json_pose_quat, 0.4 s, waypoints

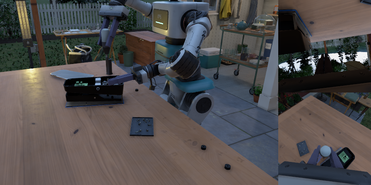R 480 185 1090, 40 30 -87, 60 -80 0, 37. L 461 179 908, 99 -1 -17, 0 100 -1, 3. Base. Camera 646 1205 1282, -28 -88 -38, -95 30 0
{"right": {"position": [0.480, 0.185, 1.090], "rotation": [0.083, -0.917, -0.306, -0.243], "gripper": 0.037}, "left": {"position": [0.461, 0.179, 0.908], "rotation": [0.646, -0.002, 0.763, -0.005], "gripper": 0.003}, "base": [0.000, 0.000, 0.000]}

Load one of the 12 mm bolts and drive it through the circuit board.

{"right": {"position": [0.480, 0.186, 1.080], "gripper": 0.027}, "left": {"gripper": 0.000}}
